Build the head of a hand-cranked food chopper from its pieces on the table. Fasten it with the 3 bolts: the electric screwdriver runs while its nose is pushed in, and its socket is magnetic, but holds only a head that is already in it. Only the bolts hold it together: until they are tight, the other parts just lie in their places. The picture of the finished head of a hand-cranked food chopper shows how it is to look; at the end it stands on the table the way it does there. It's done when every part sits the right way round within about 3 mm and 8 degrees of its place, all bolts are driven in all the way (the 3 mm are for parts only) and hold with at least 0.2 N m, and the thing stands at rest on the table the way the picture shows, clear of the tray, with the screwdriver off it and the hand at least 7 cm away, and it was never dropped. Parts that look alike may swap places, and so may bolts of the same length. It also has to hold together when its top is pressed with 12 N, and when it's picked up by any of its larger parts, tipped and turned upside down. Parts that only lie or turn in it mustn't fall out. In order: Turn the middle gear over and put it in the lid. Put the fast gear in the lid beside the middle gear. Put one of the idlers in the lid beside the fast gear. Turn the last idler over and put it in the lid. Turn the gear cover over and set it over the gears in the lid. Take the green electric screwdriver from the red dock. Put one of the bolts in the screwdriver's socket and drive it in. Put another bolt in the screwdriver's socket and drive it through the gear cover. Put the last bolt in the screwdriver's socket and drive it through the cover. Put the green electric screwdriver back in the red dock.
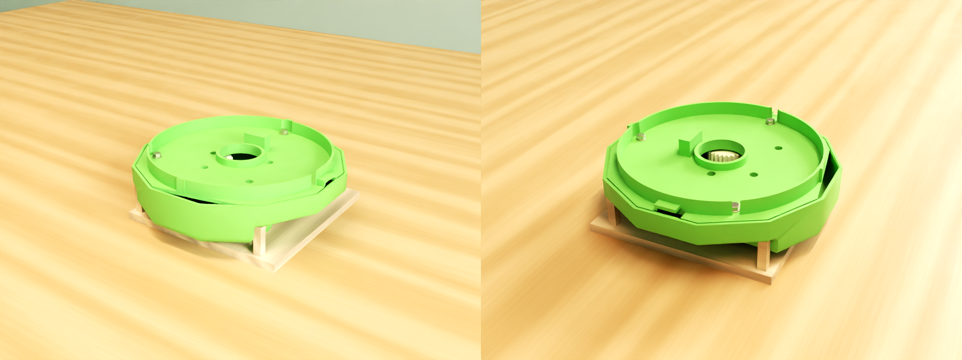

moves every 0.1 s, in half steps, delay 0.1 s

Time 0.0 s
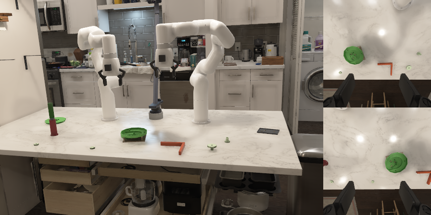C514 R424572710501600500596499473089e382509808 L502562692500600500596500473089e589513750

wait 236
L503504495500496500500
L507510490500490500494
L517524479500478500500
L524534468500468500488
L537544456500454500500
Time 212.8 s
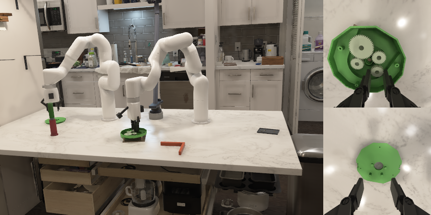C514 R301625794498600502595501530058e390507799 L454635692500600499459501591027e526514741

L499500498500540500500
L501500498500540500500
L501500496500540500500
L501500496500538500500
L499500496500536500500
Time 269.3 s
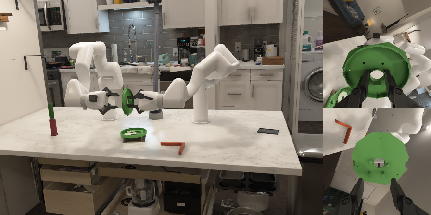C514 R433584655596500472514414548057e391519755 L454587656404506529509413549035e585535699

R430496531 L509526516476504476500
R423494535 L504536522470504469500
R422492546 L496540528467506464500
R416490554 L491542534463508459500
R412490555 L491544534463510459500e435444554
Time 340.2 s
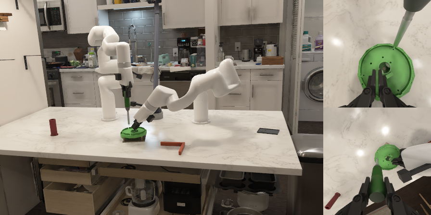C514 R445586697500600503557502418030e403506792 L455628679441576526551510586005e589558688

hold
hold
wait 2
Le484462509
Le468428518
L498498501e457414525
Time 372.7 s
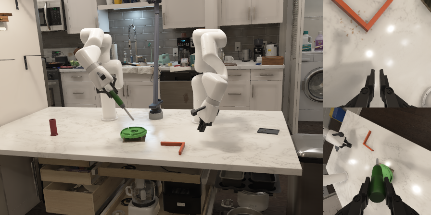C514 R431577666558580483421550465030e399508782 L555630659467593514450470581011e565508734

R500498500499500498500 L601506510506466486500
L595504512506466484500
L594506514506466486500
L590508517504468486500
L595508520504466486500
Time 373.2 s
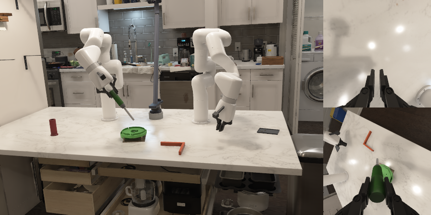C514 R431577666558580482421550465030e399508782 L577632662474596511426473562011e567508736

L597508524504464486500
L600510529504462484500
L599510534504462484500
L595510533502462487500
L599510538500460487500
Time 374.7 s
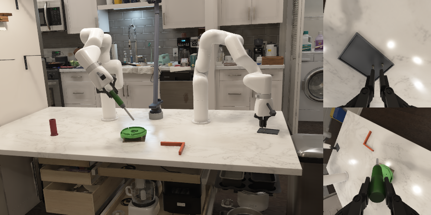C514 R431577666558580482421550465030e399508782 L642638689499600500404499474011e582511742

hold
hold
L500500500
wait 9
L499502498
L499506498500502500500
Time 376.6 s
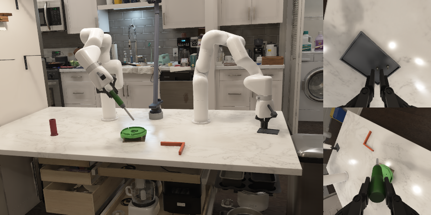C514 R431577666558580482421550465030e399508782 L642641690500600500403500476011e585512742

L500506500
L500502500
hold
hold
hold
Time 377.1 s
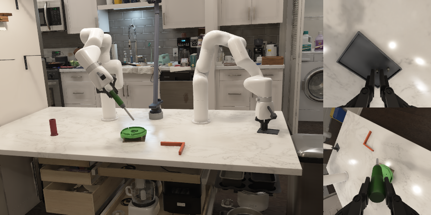C514 R431577666558580482421550465030e399508782 L642643690500600500403500477011e586512742

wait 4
L499502498
L499504498
hold
L502504499
L500504500
hold
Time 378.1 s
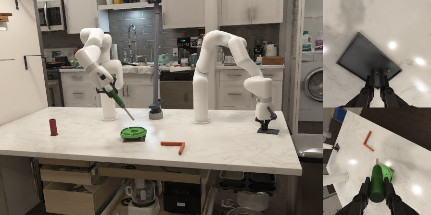C514 R431577666558580482421550465030e399508782 L642643689500600500403500477011e587513742

L498506501
hold
L500500500
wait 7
L499500498500500500495
L499500498500500500495
L499500498500500500495
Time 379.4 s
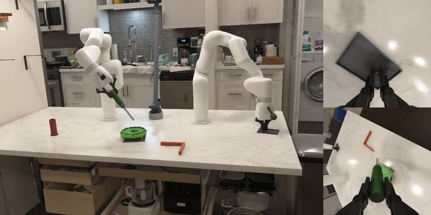C514 R431577666558580482421550465030e399508782 L642643689500600500403500477007e587513742

L500500500500500500490
hold
hold
hold
hold
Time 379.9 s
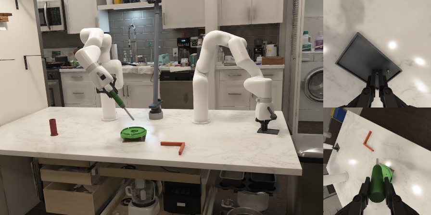C514 R431577666558580482421550465030e399508782 L642643689500600500403500477006e587513742

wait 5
L500496500
L499492498
L503490495
L504490493501498502500
L509490489500496500500
L509494487500496500500
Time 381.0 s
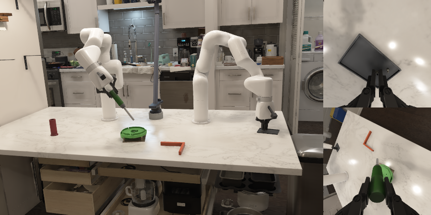C514 R431577666558580482421550465030e399508782 L643641688500600500403500476006e586512742

L509502487500496500500
L509506487500496500500
L505508490
L504506493500498500500
L501506498
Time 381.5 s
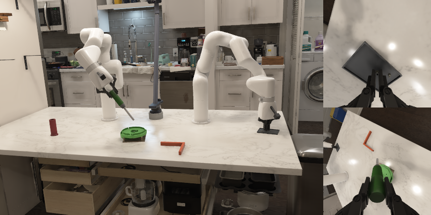C514 R431577666558580482421550465030e399508782 L645642685500600500404500473006e589514741

hold
L502500499
hold
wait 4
L500502500
hold
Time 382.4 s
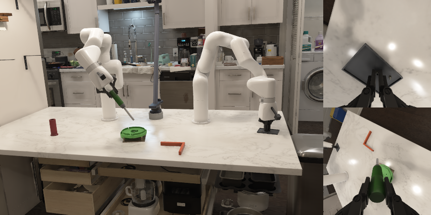C514 R431577666558580482421550465030e399508782 L645643685500600500404500472006e590514741

L501504502
hold
hold
L500502500
L500504500
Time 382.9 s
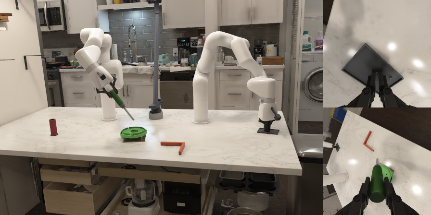C514 R431577666558580482421550465030e399508782 L645643685500600500404500472006e590514741

L500506500
L500500500
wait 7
L499500498500500500514
L499500498500500500504
hold
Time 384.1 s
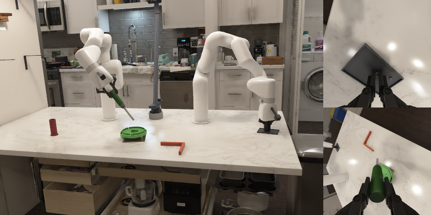C514 R431577666558580482421550465030e399508782 L645643685500600500404500472008e591514741

hold
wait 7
L501498502
L499498504
L498496507
L496498507
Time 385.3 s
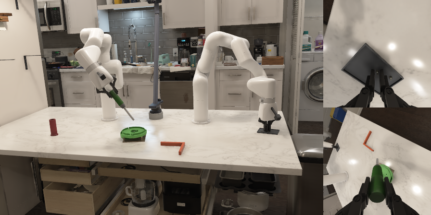C514 R431577666558580482421550465030e399508782 L645643685500600500404500472010e590514741

L498498507
hold
L501498502
hold
hold
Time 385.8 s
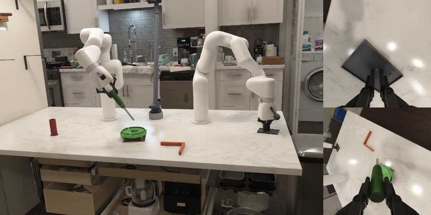C514 R431577666558580482421550465030e399508782 L645643687500600500404500472010e589514741

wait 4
L502502499
L500504500
L500504500
hold
L500502500
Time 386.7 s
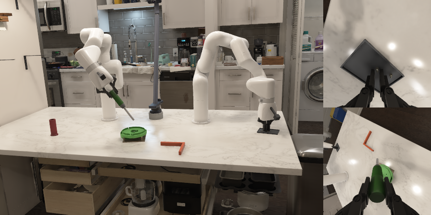C514 R431577666558580482421550465030e399508782 L645643687500600500404500472010e590514741

L500504500
hold
L500500500
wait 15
L499500502
hold
hold
hold
hold
hold
hold
hold
hold
hold
hold
hold
hold
hold
hold
L500502500500500500490
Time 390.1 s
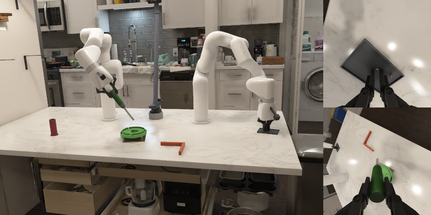C514 R431577666558580482421550465030e399508782 L645643687500600500404500472010e590514741

hold
hold
hold
hold
hold
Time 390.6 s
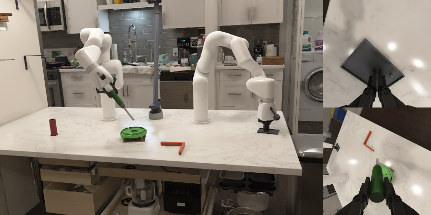C514 R431577666558580482421550465030e399508782 L645644687500600500404500472002e590514741

hold
hold
L500500500
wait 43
L500496500
L500492500
L500482500
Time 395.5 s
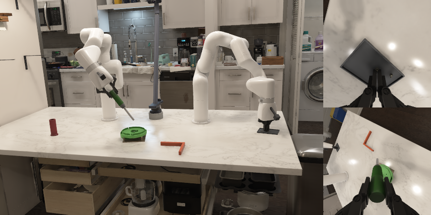C514 R431577666558580482421550465030e399508782 L645643687500600500404500472002e589514742

L498476501
L495468497500502500500
L488462495501504502500
L476462488501510504500
L462472484502516506500
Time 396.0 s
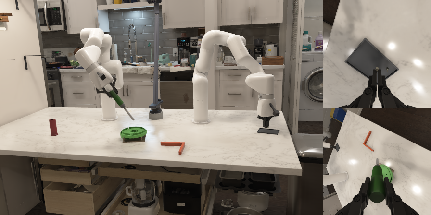C514 R431577666558580483421550465030e399508782 L642634686499600500403499475002e582510743

L440484474502524508500
L427488469503528510500
L415494466501532512500
L410496464500534513500
L406498463499536513500
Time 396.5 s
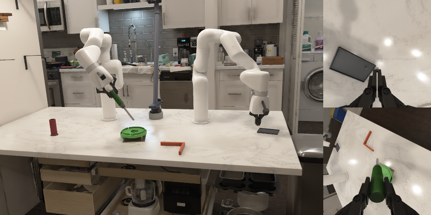C514 R431577666558580483421550465030e399508781 L623632678491600503400491501002e574508741

L408496464500534513500
L409494466498532513500
L406492465498532513500
L403494468498534513500
L404496470496534514500
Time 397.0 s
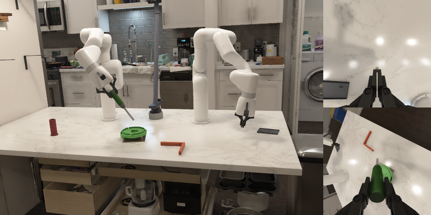C514 R431577666558580483421550465030e399508782 L601630670482598505406482528002e568508740

L404498472496534514500
L409498474496532514500
L407498475496532514500
L401500475494532514500e495502491
L395500476492534515500
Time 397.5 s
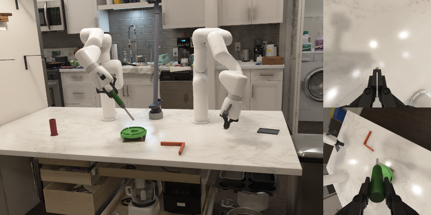C514 R431577666558580482421550465030e399508782 L574630662472596508423472557002e566508738

L396496480492532515500
L399496483492530515500
L400496485492530515500
L403498489492530515500e509504487
L398498486489532514500
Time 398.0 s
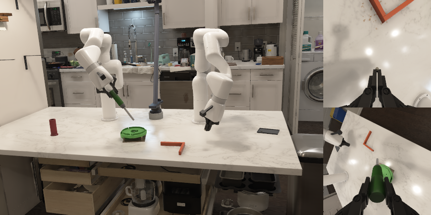C514 R431577666558580482421550465030e399508782 L548629658462592511446469578002e566508735

L396498486487532514500
L396496484488532516500
L396494486488530516500
L404496490488528516500e525516466
L401496495488528516500
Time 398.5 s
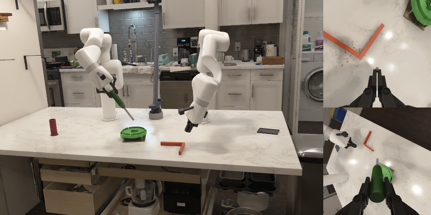C514 R431577666558580482421550465030e399508782 L524628655455588513471472592002e574512728

L394494495486528517500
L399494498485526515500
L402494499485526515500e507522458
L404496501485526515500
L399498502484528517500
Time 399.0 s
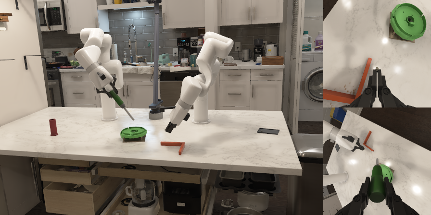C514 R431577666558580482421550465030e399508782 L495627654446583516501482598002e577518716

L397498505482528518500
L404498505484526515500e489530453
L417496507485522515500
L435496506489516512500
L461500503492510509500
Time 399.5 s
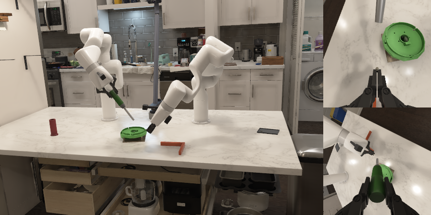C514 R431577666558580482421550465030e399508782 L474626655440578518523496597002e575526704

L475498501495506504500
L489500499497502503500
hold
hold
hold
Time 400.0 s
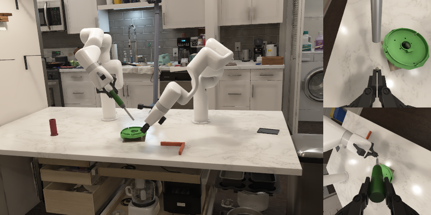C514 R431577666558580482421550465030e399508782 L469626656438576517527500596002e575527702

hold
L500500500
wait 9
R500500500
R502502499
R506508498
R512514497
R516520497
